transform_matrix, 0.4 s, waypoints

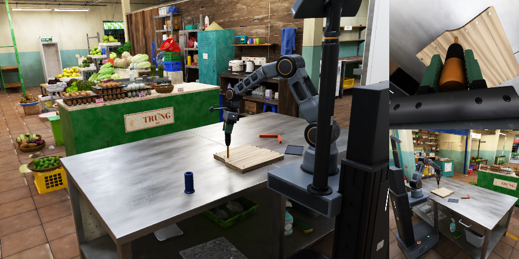R 525 137 953, 9 19 -98, 91 -42 0, 33. Base. Camera -700 1111 1415, 81 -51 -28, -54 -84 -4
matrix: 0.412 0.907 0.087 0.525 0.888 -0.421 0.187 0.137 0.206 0.001 -0.979 0.953; gripper: 0.033
base: 0.000 0.000 0.000

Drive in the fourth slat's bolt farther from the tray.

matrix: 0.411 0.907 0.087 0.525 0.888 -0.420 0.188 0.137 0.207 0.000 -0.978 0.947; gripper: 0.000
